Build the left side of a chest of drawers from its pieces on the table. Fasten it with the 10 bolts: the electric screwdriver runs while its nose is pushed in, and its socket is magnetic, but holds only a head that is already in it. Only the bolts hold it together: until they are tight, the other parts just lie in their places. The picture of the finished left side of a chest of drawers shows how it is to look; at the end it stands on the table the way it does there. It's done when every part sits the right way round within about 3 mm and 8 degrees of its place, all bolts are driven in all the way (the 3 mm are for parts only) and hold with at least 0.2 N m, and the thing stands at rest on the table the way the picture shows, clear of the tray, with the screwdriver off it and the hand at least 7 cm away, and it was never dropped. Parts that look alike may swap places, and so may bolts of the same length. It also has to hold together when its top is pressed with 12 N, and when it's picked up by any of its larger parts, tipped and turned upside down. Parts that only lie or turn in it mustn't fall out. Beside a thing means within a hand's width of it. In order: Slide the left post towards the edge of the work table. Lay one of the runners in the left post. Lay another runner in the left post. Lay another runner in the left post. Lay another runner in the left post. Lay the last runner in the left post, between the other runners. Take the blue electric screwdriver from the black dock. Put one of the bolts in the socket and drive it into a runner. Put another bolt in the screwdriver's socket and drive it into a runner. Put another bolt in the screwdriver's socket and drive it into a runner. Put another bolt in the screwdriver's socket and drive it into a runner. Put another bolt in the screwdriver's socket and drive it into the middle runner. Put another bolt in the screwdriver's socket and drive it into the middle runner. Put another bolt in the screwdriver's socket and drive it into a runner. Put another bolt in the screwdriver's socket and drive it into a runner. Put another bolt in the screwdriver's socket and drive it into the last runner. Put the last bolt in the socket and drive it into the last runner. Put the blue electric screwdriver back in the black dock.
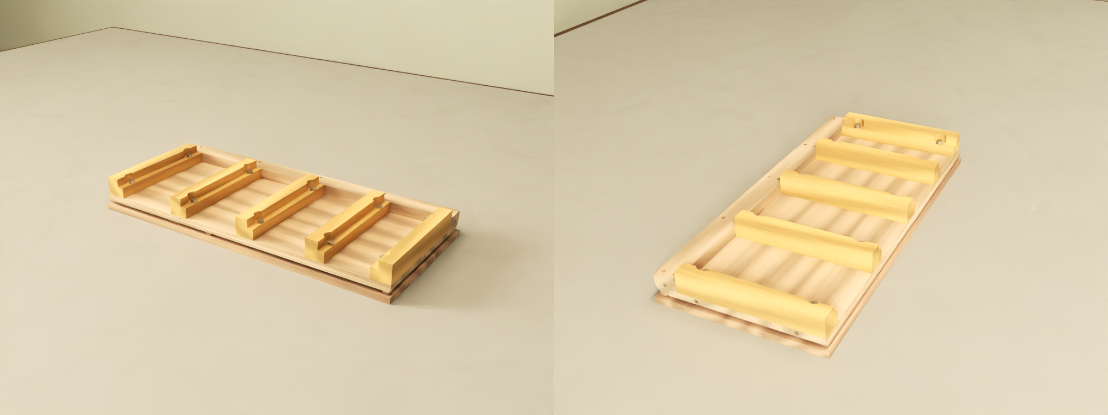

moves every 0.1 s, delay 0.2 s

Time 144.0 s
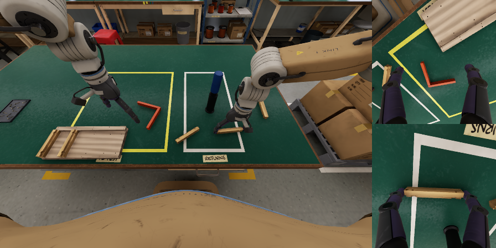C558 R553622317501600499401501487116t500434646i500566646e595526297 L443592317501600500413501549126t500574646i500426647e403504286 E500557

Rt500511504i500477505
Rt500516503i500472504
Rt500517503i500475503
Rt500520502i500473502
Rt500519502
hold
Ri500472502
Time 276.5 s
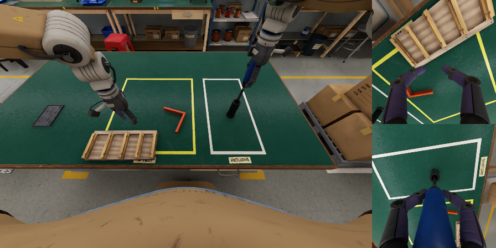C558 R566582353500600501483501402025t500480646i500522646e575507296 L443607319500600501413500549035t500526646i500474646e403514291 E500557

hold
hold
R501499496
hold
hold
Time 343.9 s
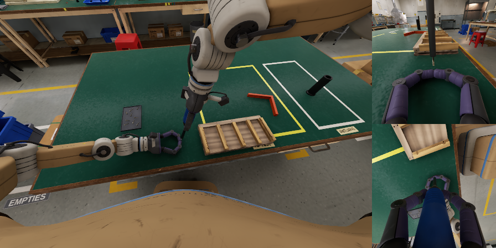C558 R505589307482598497483494402025t500480646i500522646e570506295 L499627305597520517517499401000t500506629i500495629e391582267 E500557

R511487504501500497500 L500495499i500504498
R518487508501500495500 L499493499t500499500i500503499
R523487511501500493500 L499491498t500501501i500499500
R526491513502500491500 L502488498t500504501i500496501
R527495513502500491500 L508483498500500501500i500495501
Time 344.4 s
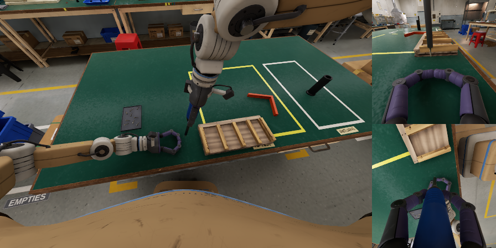C558 R510584310487599498483496402025t500480646i500522646e571502293 L499625305597520517517499402000t500506629i500495630e389580267 E500557

R523499510501500493500 L516480497499500504500
R518501508501500495500 L524478495499500507500
R511502504501500497500 L530483493498500511500
R505502501 L533489493497500515500
L528494494498499515500e525490529
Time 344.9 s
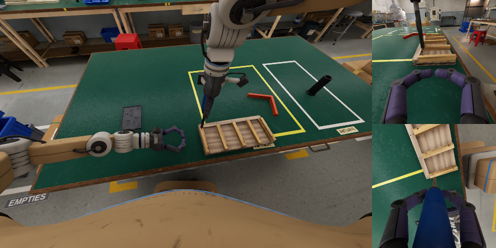C558 R522584316500600500483500402025t500480646i500522646e570500292 L506616304595527517518499402004t500510630i500490631e392578272 E500557

L521499494499499513500
R501498498 L513502495499500509500
L505503497
hold
L500500499
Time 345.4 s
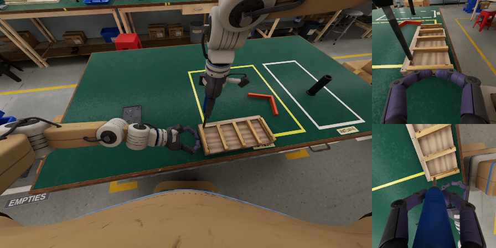C558 R522585316500600501482501402025t500480646i500522646e570500292 L517616301587547516518500402004t500510630i500490631e401575282 E500557

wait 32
R501498499
R501499499
R501501500
R502503500
R501503500
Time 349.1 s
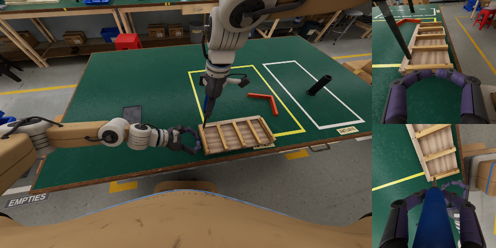C558 R522585316500600501482501402025t500480646i500522646e570501292 L517616301587547516518500402004t500510630i500490631e401575282 E500557

R501501499
hold
hold
hold
hold
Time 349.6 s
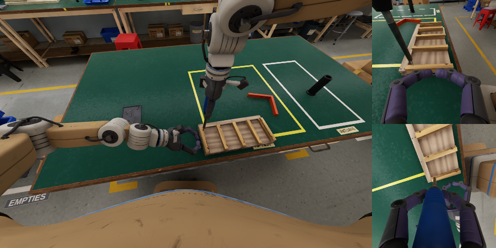C558 R523587317500600501482501402025t500480646i500522646e570501293 L517616301587547516518500402004t500510630i500490631e401575282 E500557

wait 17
Rt500527486
hold
hold
hold
hold
hold
hold
hold
hold
hold
hold
R500499498
hold
R500500498
R501500499
R501501499
hold
R500500498
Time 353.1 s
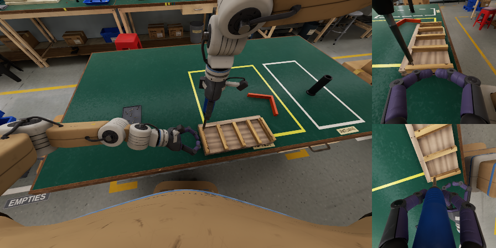C558 R523588317500600501482501402025t500480646i500522646e570502293 L517616301587547516518500402004t500510630i500490631e401575282 E500557

R500501498
R500502499
R500502499
R501501498
R501500498
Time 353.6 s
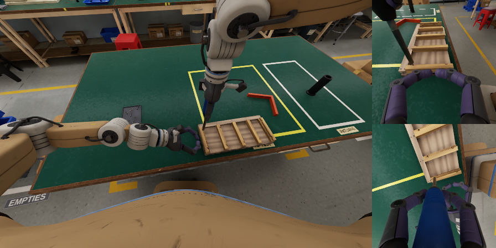C558 R522590317500600501483501402025t500480646i500522646e570503294 L517616301587547516518500402004t500510630i500490631e401575282 E500557

hold
R500499499
hold
hold
hold
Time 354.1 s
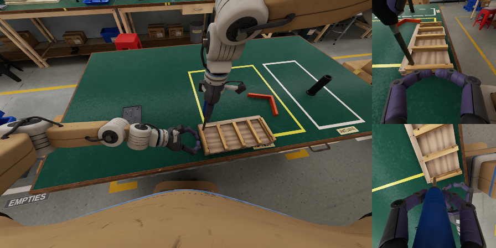C558 R522590316500600501482501402025t500480646i500521646e570504294 L517616301587547516518500402004t500510630i500490631e401575282 E500557

hold
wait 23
R501501498
R501505499
R501507499i500461479
hold
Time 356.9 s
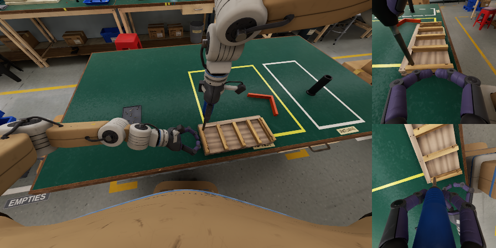C558 R522591316500600501482501402025t500480646i500521646e570504294 L517616301587547516518500402004t500510630i500490631e401575282 E500557

Rt500527487
hold
hold
hold
hold
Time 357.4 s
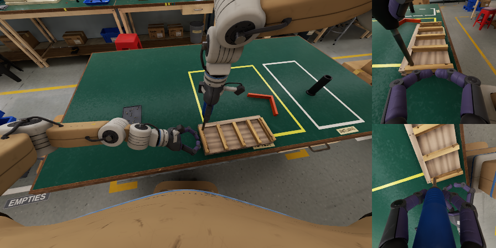C558 R522592317500600501482501402024t500481646i500522646e570505295 L517616301587547516518500402004t500510630i500490631e401575282 E500557

hold
R502504498
hold
R502503498
hold
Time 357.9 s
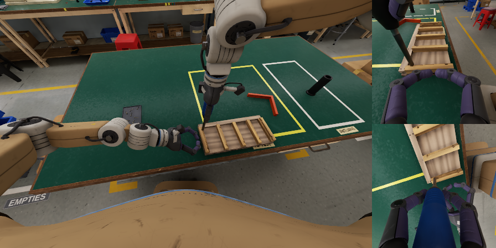C558 R522592317500600501482501402024t500481646i500522646e570505295 L517616301587547516518500402004t500510630i500490631e401575282 E500557

hold
hold
hold
hold
hold
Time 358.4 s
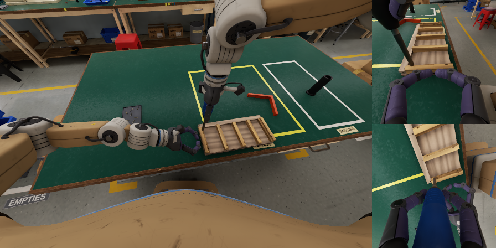C558 R522592317500600501482501402024t500480646i500522646e570505295 L517616301587547516518500402004t500510630i500490631e401575282 E500557

hold
R502504498
hold
hold
hold
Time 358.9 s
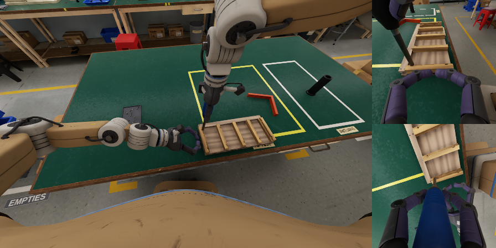C558 R522592317500600501482501402024t500480646i500522646e570505295 L517616301587547516518500402004t500510630i500490631e401575282 E500557

R501503499
hold
hold
R502504498
hold
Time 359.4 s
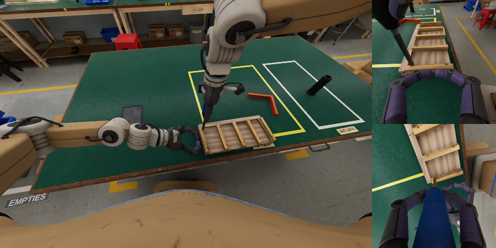C558 R522592317500600501482501402024t500481646i500522646e570505295 L517616301587547516518500402004t500510630i500490631e401575282 E500557

R502503498
hold
hold
hold
R502504498
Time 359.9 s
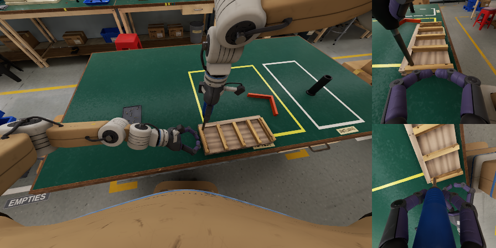C558 R522592317500600501482501402024t500481646i500522646e570505295 L517616301587547516518500402004t500510630i500490631e401575282 E500557

hold
hold
hold
R501503499
hold
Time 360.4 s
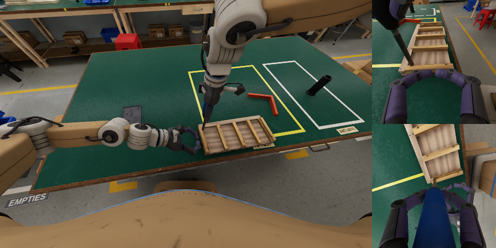C558 R522592317500600501482501402024t500481646i500522646e570505295 L517616301587547516518500402004t500510630i500490631e401575282 E500557

R502503498
R502504498
hold
R502503498
hold
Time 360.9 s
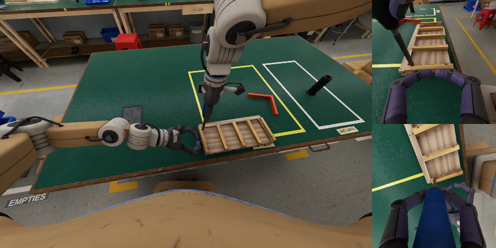C558 R522592317500600501482501402024t500481646i500522646e570505295 L517616301587547516518500402004t500510630i500490631e401575282 E500557

hold
hold
hold
hold
R502504499
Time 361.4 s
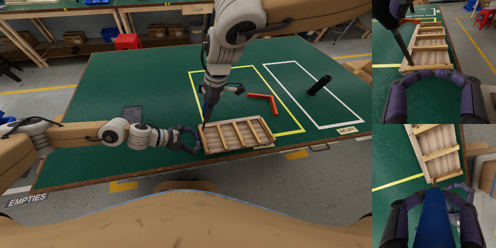C558 R522592317500600501482501402024t500480646i500521646e570505295 L517616301587547516518500402004t500510630i500490631e401575282 E500557

hold
hold
R501503498
hold
hold
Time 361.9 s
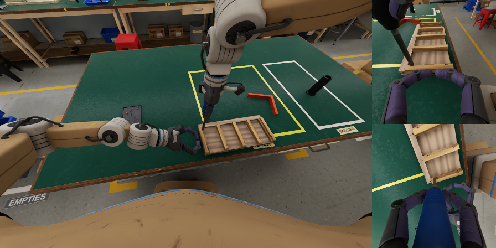C558 R522592317500600501482501402024t500481646i500522646e570505295 L517616301587547516518500402004t500510630i500490631e401575282 E500557

hold
hold
hold
hold
hold
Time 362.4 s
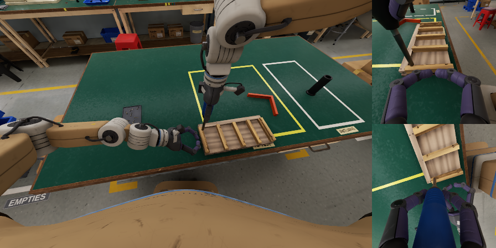C558 R522592317500600501482501402024t500481646i500522646e570505295 L517616301587547516518500402004t500510630i500490631e401575282 E500557

hold
hold
hold
hold
hold
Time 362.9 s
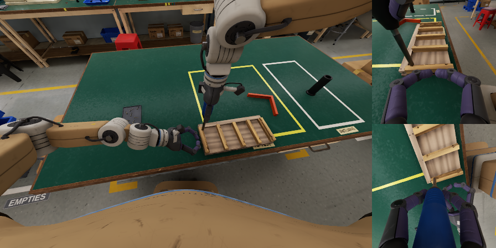C558 R522592317500600501482501402024t500481646i500522646e570505295 L517616301587547516518500402004t500510630i500490631e401575282 E500557

Re505540516
hold
R504504499
hold
hold
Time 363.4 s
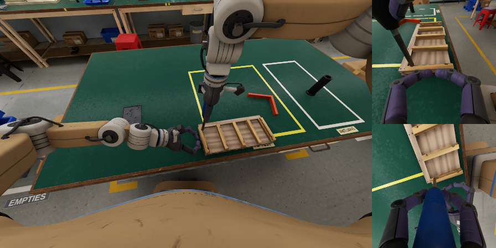C558 R522592317499600501483501402024t500481646i500522646e572514298 L517617301587547516518500402004t500510630i500490631e401575282 E500557

R502503499
hold
hold
hold
hold
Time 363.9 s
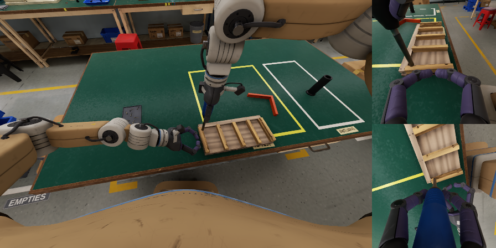C558 R522592317499600501483501402024t500481646i500522646e572514299 L517616301587547516518500402004t500510630i500490631e401575282 E500557

hold
hold
hold
hold
hold
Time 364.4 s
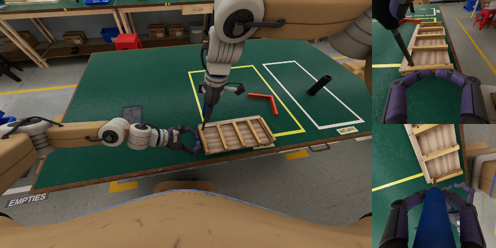C558 R522592317499600501483501402024t500481646i500522646e572514299 L517616301587547516518500402004t500510630i500490631e401575282 E500557

hold
hold
hold
hold
R501500498
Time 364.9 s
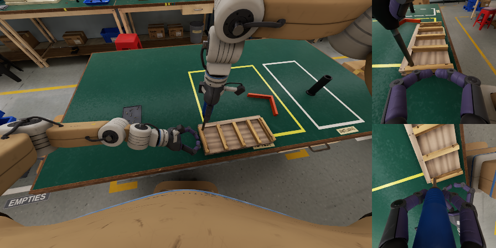C558 R522592317499600501483501402024t500481646i500522646e572514299 L517616301587547516518500402004t500510630i500490631e401575282 E500557

R501498498e498495498
R501496498
R501496499e498493498
R501497499
hold
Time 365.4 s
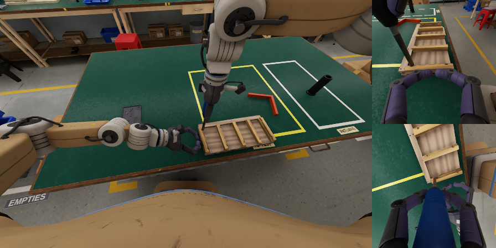C558 R522590316500600501482501402025t500480646i500522646e572511297 L517616301587547516518500402004t500510630i500490631e401574282 E500557

hold
hold
hold
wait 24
R502498499e500496498
hold
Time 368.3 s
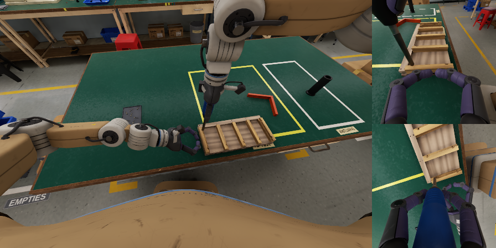C558 R522591316500600501482501402025t500480646i500522646e571511297 L517617301587547516518500402004t500510630i500490631e401575282 E500557

hold
hold
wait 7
R501501499
R501504499
R501506499
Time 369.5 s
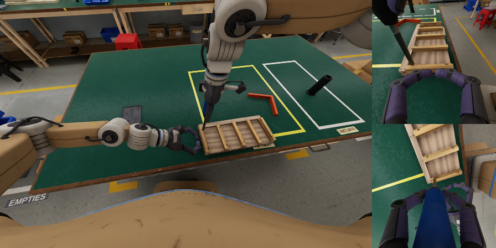C558 R523591317500600501482501402025t500480646i500522646e571510297 L517616301587547516518500402004t500510630i500490631e401575282 E500557

R501506499
R501503499
hold
hold
hold
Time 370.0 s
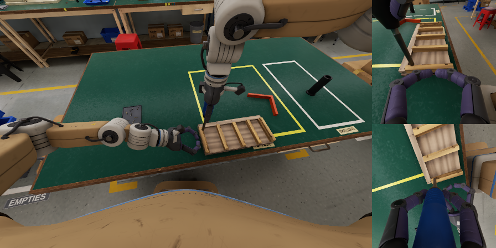C558 R522592317500600501482501402024t500481646i500522646e572511297 L517617301587547516518500402004t500510630i500490631e401575282 E500557

R501503498
R501504498
hold
R502503499
hold
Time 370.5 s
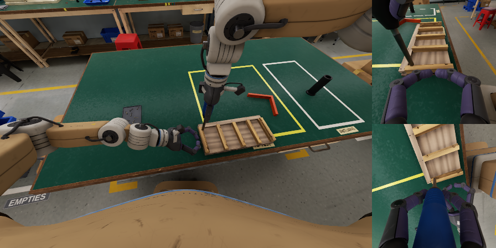C558 R522592317500600501482501402024t500481646i500522646e572511297 L517616301587547516518500402004t500510630i500490631e401575282 E500557

hold
hold
hold
R502504498
hold
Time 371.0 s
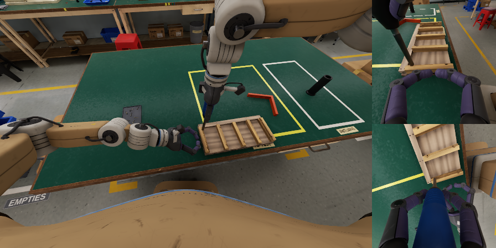C558 R522592317500600501482501402024t500481646i500522646e572511297 L517616301587547516518500402004t500510630i500490631e401575282 E500557

hold
R501503499
hold
hold
R502504498
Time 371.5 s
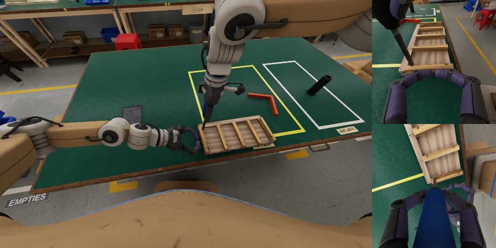C558 R522592317500600501482501402024t500481646i500522646e572511297 L517616301587547516518500402004t500510630i500490631e401575282 E500557

hold
hold
R501503499
hold
hold
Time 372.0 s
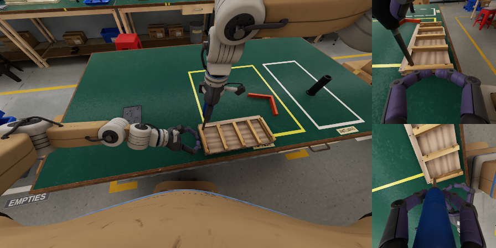C558 R522592317500600501482501402024t500481646i500522646e572511298 L517616301587547516518500402004t500510630i500490631e401575282 E500557

R502504498
hold
hold
R501503499
hold
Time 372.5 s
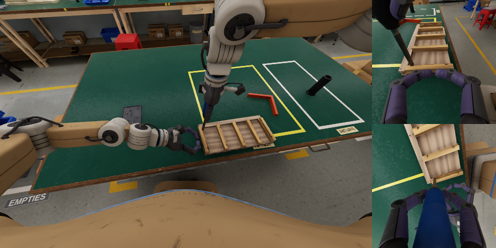C558 R522592317500600501482501402024t500481646i500522646e572511298 L517616301587547516518500402004t500510630i500490631e401575282 E500557

hold
R502504498
hold
hold
R501503499
